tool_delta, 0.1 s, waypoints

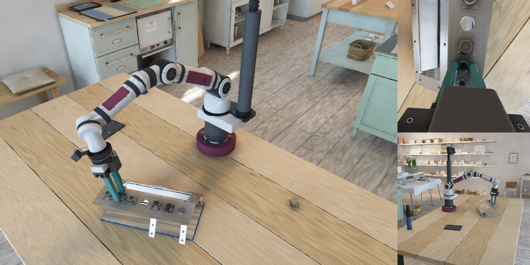R -248 721 672, 19 98 -5, -26 0 -97, 24. Camera 850, 0 59 81, 100 0 0

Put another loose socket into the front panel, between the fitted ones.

R500500504500500500492
